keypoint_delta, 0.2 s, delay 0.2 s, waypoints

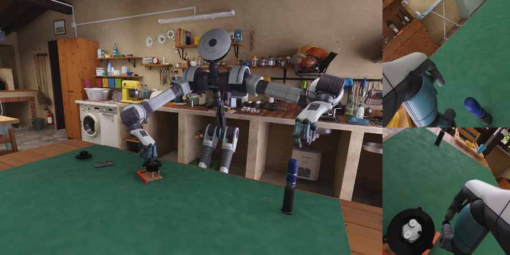R -219 414 1091, -1 100 0, 75 1 -66, 3, tips 24 40 133, 27 72 136, 9 56 79. L 433 229 808, -1 100 0, 75 1 66, 36, tips 22 -19 142, 23 -97 143, 9 -54 93. Base. Camera 531, 1 21 98, 100 -2 0

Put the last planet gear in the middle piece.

R506518544503500498498500506t501506498i501494497m500500500 L500499500496501498503501504t500500500i500500500m500500499 B501500500
